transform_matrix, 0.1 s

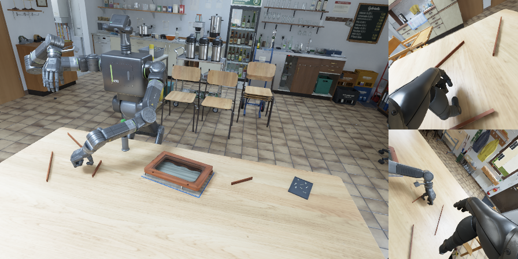R 400 -175 388, 0 0 -100, 91 42 0, 96, tips 15 -12 123, 21 106 124, 4 106 125, -13 107 122, -28 104 102. L 536 9 26, -19 -4 -98, -26 97 1, 16, tips 17 -25 106, 17 -69 108, 6 -43 74, -10 -40 66, -22 -39 59. Base. Camera 1384 745 779, -87 -17 -45, -23 97 7
right matrix: -0.421 0.907 -0.002 0.400 0.907 0.421 0.002 -0.175 0.003 -0.001 -1.000 0.388; gripper: 0.096; thumb: 0.015 -0.012 0.123; index: 0.021 0.106 0.124; middle: 0.004 0.106 0.125; ring: -0.013 0.107 0.122; little: -0.028 0.104 0.102
left matrix: -0.947 -0.262 -0.187 0.536 -0.258 0.965 -0.045 0.009 0.192 0.006 -0.981 0.026; gripper: 0.016; thumb: 0.017 -0.025 0.106; index: 0.017 -0.069 0.108; middle: 0.006 -0.043 0.074; ring: -0.010 -0.040 0.066; little: -0.022 -0.039 0.059
base: 0.000 0.000 0.000

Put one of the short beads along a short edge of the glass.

right matrix: -0.421 0.907 -0.003 0.400 0.907 0.421 0.002 -0.175 0.003 -0.002 -1.000 0.388
left matrix: -0.947 -0.262 -0.187 0.535 -0.258 0.965 -0.045 0.010 0.192 0.005 -0.981 0.017; thumb: 0.017 -0.026 0.106; little: -0.021 -0.039 0.058
